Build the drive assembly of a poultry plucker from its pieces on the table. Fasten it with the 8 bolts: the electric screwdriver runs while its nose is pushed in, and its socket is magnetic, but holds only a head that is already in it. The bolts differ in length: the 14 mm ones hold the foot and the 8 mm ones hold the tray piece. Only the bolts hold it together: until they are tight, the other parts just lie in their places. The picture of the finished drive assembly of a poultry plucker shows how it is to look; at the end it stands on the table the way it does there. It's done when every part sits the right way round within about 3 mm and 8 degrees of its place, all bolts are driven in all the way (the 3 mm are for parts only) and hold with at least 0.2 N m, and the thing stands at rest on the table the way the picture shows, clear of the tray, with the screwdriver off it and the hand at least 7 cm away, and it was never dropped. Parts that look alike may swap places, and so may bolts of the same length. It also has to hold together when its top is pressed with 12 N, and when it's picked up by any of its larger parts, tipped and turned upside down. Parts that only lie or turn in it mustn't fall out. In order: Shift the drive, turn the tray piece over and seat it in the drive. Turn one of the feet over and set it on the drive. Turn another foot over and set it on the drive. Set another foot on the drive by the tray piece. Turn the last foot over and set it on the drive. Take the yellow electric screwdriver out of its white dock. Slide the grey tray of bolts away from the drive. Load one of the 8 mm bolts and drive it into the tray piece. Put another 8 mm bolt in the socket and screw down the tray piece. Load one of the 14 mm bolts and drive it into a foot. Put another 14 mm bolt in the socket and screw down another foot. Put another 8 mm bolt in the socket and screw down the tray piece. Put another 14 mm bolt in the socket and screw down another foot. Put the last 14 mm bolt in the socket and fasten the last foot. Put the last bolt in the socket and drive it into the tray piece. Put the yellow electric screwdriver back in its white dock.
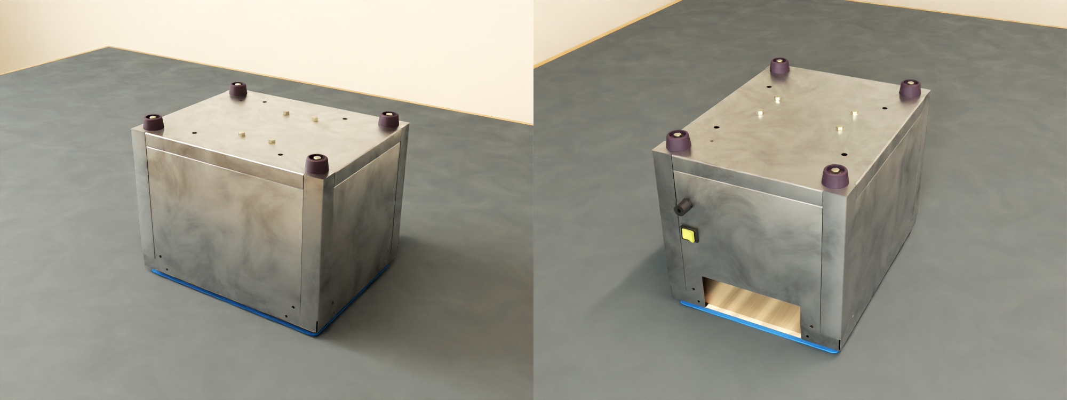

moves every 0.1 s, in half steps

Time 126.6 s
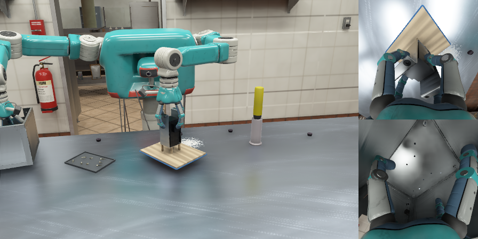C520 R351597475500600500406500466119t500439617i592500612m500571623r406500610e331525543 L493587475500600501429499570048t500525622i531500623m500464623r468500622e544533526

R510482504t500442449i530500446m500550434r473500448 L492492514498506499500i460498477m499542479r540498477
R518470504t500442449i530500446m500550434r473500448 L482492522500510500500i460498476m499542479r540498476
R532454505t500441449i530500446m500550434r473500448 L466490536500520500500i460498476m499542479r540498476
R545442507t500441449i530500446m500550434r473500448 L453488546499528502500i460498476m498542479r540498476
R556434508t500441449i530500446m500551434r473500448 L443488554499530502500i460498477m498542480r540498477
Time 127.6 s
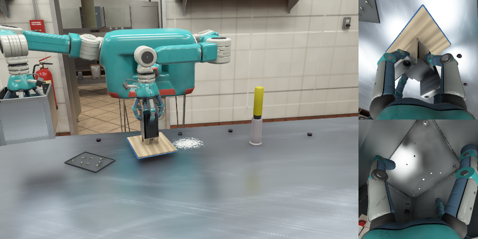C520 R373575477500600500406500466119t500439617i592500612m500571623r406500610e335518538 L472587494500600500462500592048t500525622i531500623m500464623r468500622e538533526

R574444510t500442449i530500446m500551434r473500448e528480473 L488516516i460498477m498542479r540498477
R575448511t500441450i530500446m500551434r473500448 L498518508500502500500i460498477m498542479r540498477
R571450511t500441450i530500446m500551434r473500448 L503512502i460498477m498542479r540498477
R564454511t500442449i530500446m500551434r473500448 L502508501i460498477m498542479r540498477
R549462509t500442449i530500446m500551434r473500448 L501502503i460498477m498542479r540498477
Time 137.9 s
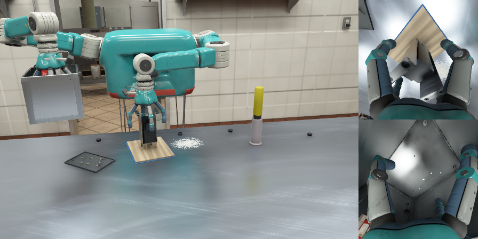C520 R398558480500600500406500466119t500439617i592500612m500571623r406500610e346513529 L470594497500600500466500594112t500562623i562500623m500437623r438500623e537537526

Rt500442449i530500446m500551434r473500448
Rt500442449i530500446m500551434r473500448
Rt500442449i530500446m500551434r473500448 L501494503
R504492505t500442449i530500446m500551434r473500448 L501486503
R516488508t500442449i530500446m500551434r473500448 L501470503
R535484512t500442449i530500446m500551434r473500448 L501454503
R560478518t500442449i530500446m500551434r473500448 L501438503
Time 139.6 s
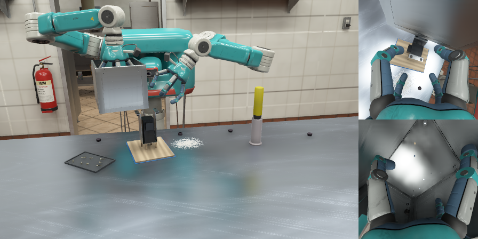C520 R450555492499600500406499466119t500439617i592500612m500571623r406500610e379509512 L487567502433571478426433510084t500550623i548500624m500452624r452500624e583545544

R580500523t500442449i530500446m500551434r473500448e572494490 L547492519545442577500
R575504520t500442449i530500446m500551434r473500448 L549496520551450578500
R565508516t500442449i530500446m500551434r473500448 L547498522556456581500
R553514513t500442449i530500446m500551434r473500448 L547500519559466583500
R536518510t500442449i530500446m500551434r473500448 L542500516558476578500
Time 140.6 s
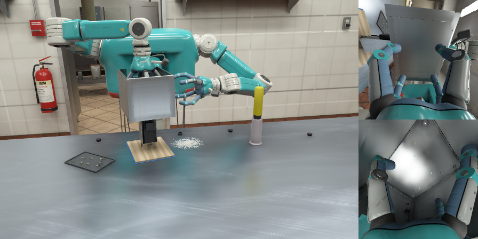C520 R470564496500600500406500466119t500439617i592500612m500571623r406500610e399513509 L500566507406500466527436428090t500552623i552500623m500448623r449500624e594581582

Rt500442450i530500446m500551434r473500448 L483498497
Rt500442450i530500446m500551434r473500448
Rt500442449i530500446m500551434r473500448 L497496501
Rt500442449i530500446m500551434r473500448
Rt500442449i530500446m500551434r473500448
Rt500442449i530500446m500551434r473500448
Rt500442449i530500446m500551434r473500448
Rt500442449i530500446m500551434r473500448
Rt500442449i530500446m500551434r473500448
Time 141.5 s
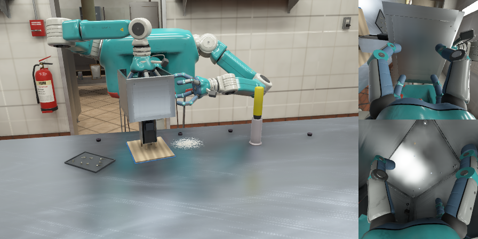C520 R470564496500600500406500466119t500439617i592500612m500571623r406500610e399513509 L498566506406500466526436428090t500552623i552500623m500448623r449500624e593581580

Rt500442449i530500446m500551434r473500448
Rt500442449i530500446m500551434r473500448
Rt500442449i530500446m500551434r473500448
Rt500442449i530500446m500551434r473500448
Rt500442449i530500446m500551434r473500448
Rt500442449i530500446m500551434r473500448
Rt500442449i530500446m500551434r473500448
Rt500442449i530500446m500551434r473500448
Rt500442449i530500446m500551434r473500448
Rt500442449i530500446m500551434r473500448
Rt500442449i530500446m500551434r473500448
Rt500442449i530500446m500551434r473500448
Rt500442449i530500446m500551434r473500448
Rt500442449i530500446m500551434r473500448
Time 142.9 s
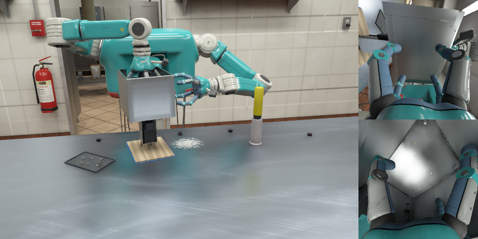C520 R470564496500600500406500466119t500439617i592500612m500571623r406500610e399513509 L498566506406500466526436428090t500552623i552500623m500448623r449500624e593581580

Rt500442449i530500446m500551434r473500448
Rt500442449i530500446m500551434r473500448
Rt500442449i530500446m500551434r473500448
Rt500442449i530500446m500551434r473500448
Rt500442449i530500446m500551434r473500448
Rt500442449i530500446m500551434r473500448
Rt500442449i530500446m500551434r473500448
Rt500442449i530500446m500551434r473500448
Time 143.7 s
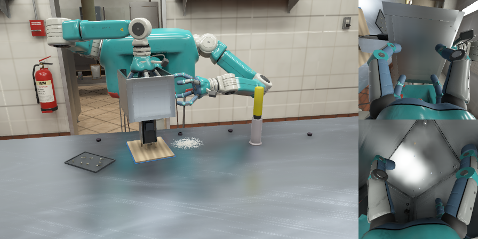C520 R470564496500600500406500466119t500439617i592500612m500571623r406500610e399513509 L498566506406500466526436428090t500552623i552500623m500448623r449500624e593581580

Rt500442449i530500446m500551434r473500448
Rt500442449i530500446m500551434r473500448
Rt500442449i530500446m500551434r473500448
Rt500442449i530500446m500551434r473500448
Rt500442449i530500446m500551434r473500448
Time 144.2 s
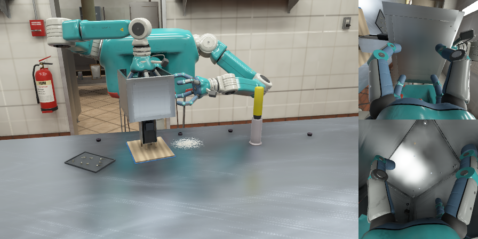C520 R470564496500600500406500466119t500439617i592500612m500571623r406500610e399513509 L498566506406500466526436428090t500552623i552500623m500448623r449500624e593581580

Rt500442449i530500446m500551434r473500448
Rt500442449i530500446m500551434r473500448
Rt500442449i530500446m500551434r473500448
Rt500442449i530500446m500551434r473500448
Rt500457483i513500487m500534475r489500489
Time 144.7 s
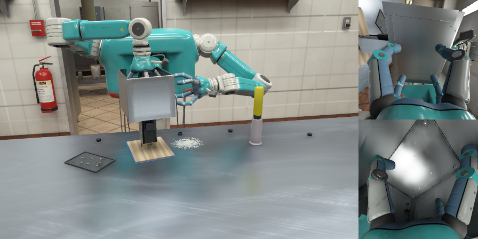C520 R470564496500600500406500466119t500439617i592500612m500571623r406500610e399513509 L498566506406500466526436428090t500552623i552500623m500448623r449500624e593581580

Rt500459486i511500490m500532478r492500492
Rt500472492i502500499m500523487r501500501
R501498503t500493497i490500506m500511494r512500508
Rt500501500i482500510m500504498r520500512
Rt500502501i482500510m500502498r518500510
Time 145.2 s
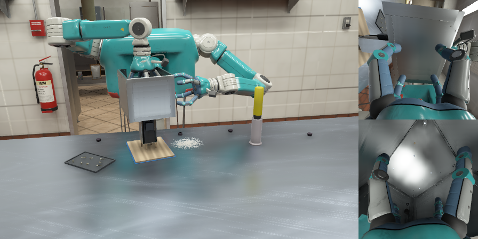C520 R470564496499600500406499466126t500426622i588500615m500570625r413500616e399513509 L498566506406500466526436428090t500552623i552500623m500448623r449500624e593581580

Rm500502498r510500505
Rm500502497r503500500
Rm500503496
hold
Rm500503497
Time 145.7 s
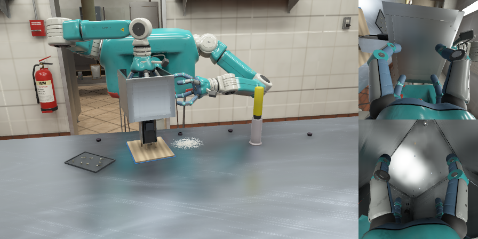C520 R470565497499600500406499466126t500427623i573500623m500570623r429500624e399513509 L498566506406500466526436428090t500552623i552500623m500448623r449500624e593581580

Rr498500499
hold
Rm500504499
hold
Rm500505499
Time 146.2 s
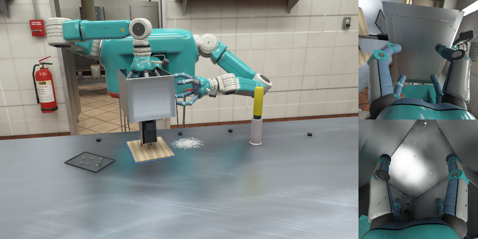C520 R470565497500600500406500466126t500428623i573500623m500571623r427500623e399513509 L498566506406500466526436428090t500552623i552500623m500448623r449500624e593581580

hold
Rm500505499
hold
Rm500506498
hold
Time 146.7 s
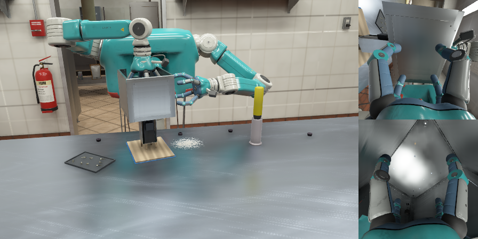C520 R470565497499600500406499466126t500428624i573500623m500571624r427500623e399513509 L498566506406500466526436428090t500552623i552500623m500448623r449500624e593581580

hold
Rm500507497
hold
Rt500499499
Rm500507496
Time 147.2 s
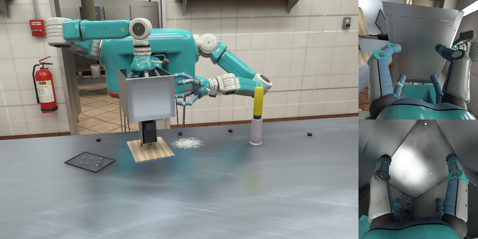C520 R470565497500600500406500466126t500428624i573500623m500572624r427500623e399513509 L498566506406500466526436428090t500552623i552500623m500448623r449500624e593581580

hold
hold
Rm500508496
Rt500505500i494500500m500499499r505500500
Rt500512500i487500500m500489500r512500500
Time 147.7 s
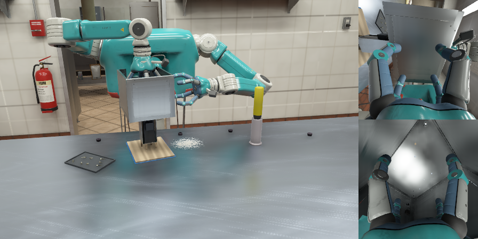C520 R470565497500600500406500466126t500429623i572500623m500571623r428500623e399513509 L498566506406500466526436428090t500552623i552500623m500448623r449500624e593581580

R499494502t500512500m500488500r512500500
R499486502t500510500i489500500m500488500r511500500
R501474503t500506500i490500500m500489500r511500500
R501454503t500505500i495500500m500495500r504500500
R499438502t500504500i496500500m500495500r504500500
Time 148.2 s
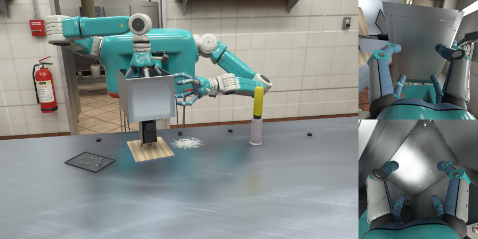C520 R470560497500600500406500466098t500444623i555500623m500555623r446500624e399511509 L498566506406500466526436428090t500552623i552500623m500448623r449500624e593581580

R499426502500498500500t500501500m500498500r501500500
R497422501501492498500t500509500i477500498m500477498r522500498e502460513
R491430499502476492500t500523498i459500491m500459491r541500491
R483440497502458485500t500532494i453500485m500454485r547500484
R474452493502434478500t500494500i515500501m500516501r485500501 L499498502
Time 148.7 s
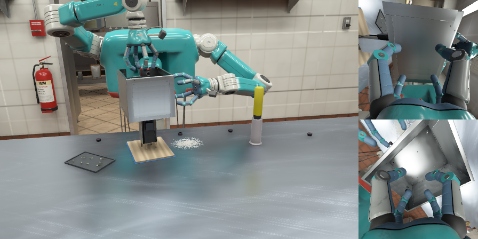C520 R468542496505600501414505450041t500466622i520500617m500520617r479500618e396503512 L498566506406500466526436428090t500552623i552500623m500448623r449500624e593581580

R467462492499414471500i531500506
R462474489493404465500
R457482486489402460500
R457490486483404459500
R457494486477404458500m500502500e435550503
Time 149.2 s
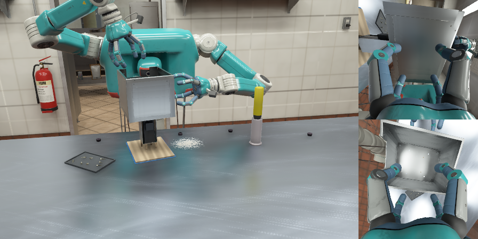C520 R458536493533594510486516402089t500449623i550500624m500551623r449500623e379514511 L498566506406500466526436428090t500552623i552500623m500448623r449500624e593581580

R457496486471406456500 Le497502501
R454498486465410453500e444558511
R454504483461414453500
R456496485456418450500
R460506489451420449500
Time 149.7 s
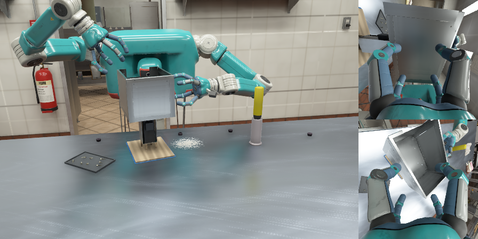C520 R447536488560578520561472426090t500449623i551500623m500552623r449500623e364530514 L498566506406500466526436428090t500552623i552500623m500448623r449500624e593581579

R465516488446424446500
R476528490442430446500
R483536494438434444500
R487540499435440441500
R488544497431444441500
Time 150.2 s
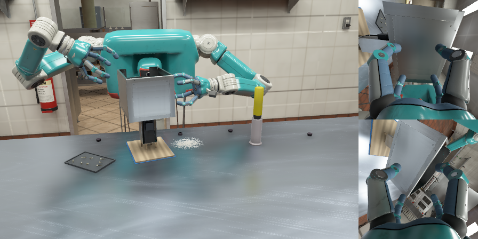C520 R441543486579554528556417500090t500449623i551500623m500552623r449500623e359553519 L498566506406500466526436428090t500552623i552500623m500448623r449500624e593581579

R488546497427450439500e506584532
R490544496424456437500
R490542496421462438500
R490544496421468438500
R490542496419474437500
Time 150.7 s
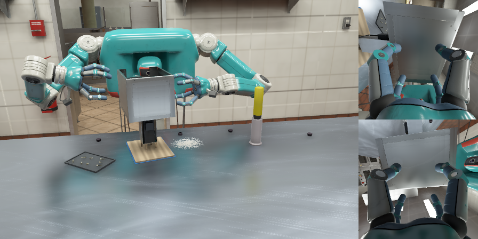C520 R438555485591526532494430571090t500449623i551500623m500552623r449500623e364575527 L498566506406500466526436428090t500552623i552500623m500448623r449500624e592581580

R491542499419480437500
R496540502425488442500
R506534506435492449500
R520520510455496466500
R530508512475498483500e520518510
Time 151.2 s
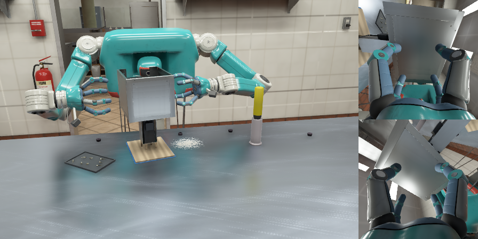C520 R439565485594501534466494594090t500449623i551500623m500552623r449500623e375589534 L498566506406500466526436428090t500552623i552500623m500448623r449500624e592581580

R537498516
R538494518497500498500
R531494514
R520496510
hold
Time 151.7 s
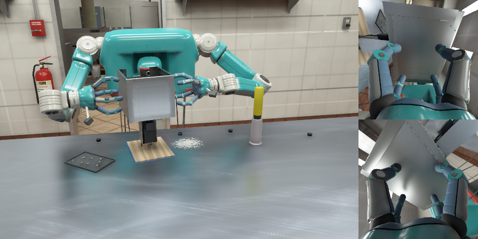C520 R447565488594500535465500594090t500449623i551500623m500552623r449500623e378591535 L498566506406500466526436428090t500552623i552500623m500448623r449500624e592581580

hold
hold
hold
hold
hold
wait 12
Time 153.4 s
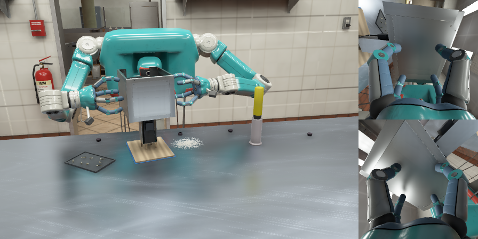C520 R448565489594500535465500594090t500449623i551500623m500552623r449500623e378591535 L498566506406500466526436428090t500552623i552500623m500448623r449500624e592581580

hold
hold
hold
hold
hold
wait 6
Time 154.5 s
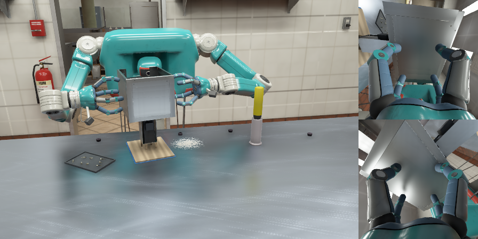C520 R448565489594500535465500594090t500449623i551500623m500552623r449500623e378591535 L498566506406500466526436428090t500552623i552500623m500448623r449500624e592581580

hold
hold
hold
hold
hold
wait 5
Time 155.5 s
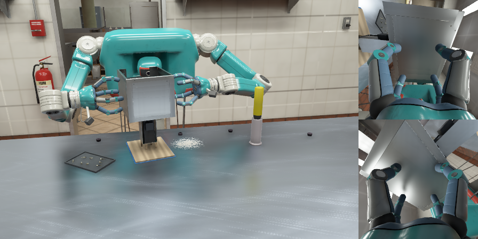C520 R448565489594500535465500594090t500449623i551500623m500552623r449500623e378591535 L498566506406500466526436428090t500552623i552500623m500448623r449500624e592581580

hold
hold
hold
hold
hold
